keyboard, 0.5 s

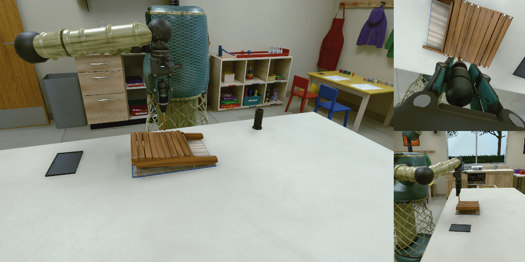R -126 293 889, 0 100 -1, -97 0 -26, 35. Base. Camera 517, 1 45 89, 100 -2 0

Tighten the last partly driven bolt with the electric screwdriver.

> f1 w2 x10
